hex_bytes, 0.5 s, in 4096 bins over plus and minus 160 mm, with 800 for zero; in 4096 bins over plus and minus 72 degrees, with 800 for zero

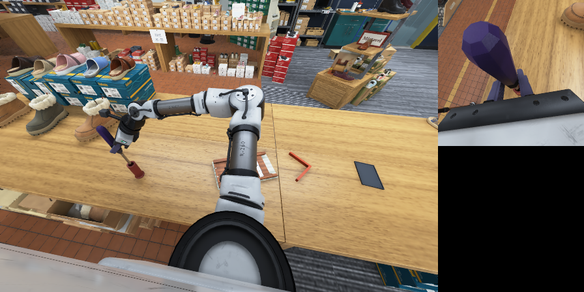R -426 461 381, -71 68 -18, -24 0 97, 27. Base. Head 9 50. Camera 697, 0 77 64, 100 0 0

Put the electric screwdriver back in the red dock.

585817A62800800800FFF800800800800800
